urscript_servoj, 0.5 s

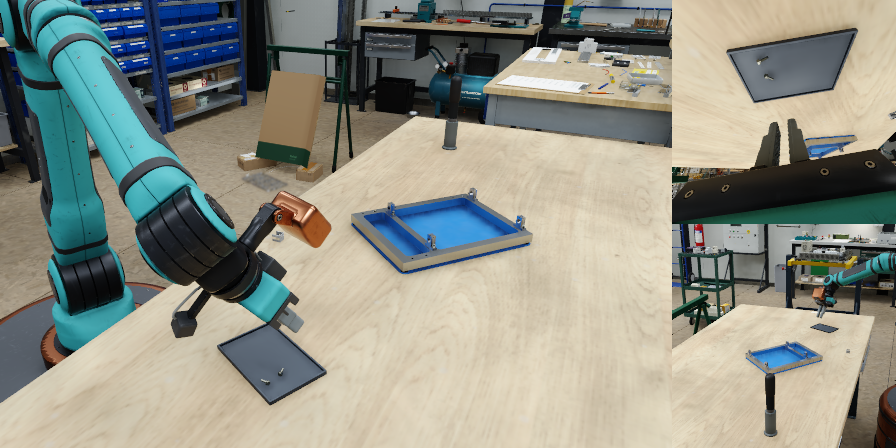R joints 32 10 106 39 73 -111, 677 -234 81, 26 54 -80, -90 45 0, 12. Base. Camera 928 -765 518, -29 85 -44, 94 33 0
servoj([0.5661, 0.1661, 1.8497, 0.6742, 1.2751, -1.9306])
rq_move(227)
set_base([0.000, 0.000, 0.0000])

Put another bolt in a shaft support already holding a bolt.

servoj([0.6145, 0.3088, 1.7285, 0.7088, 1.6171, -2.2629])
set_base([0.000, 0.000, -0.0002])
